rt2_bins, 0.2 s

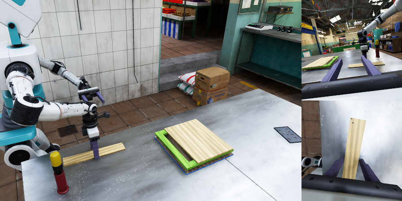R 291 -411 780, 1 -1 -100, -9 -100 0, 67. L 389 -166 922, 1 -100 0, -100 -1 0, 76. Base. Camera 89 -1309 1555, 45 76 -47, 87 -50 2

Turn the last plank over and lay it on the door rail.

0 128 128 124 128 128 128 121 128 128 128 128 128 128 104 128 128 128
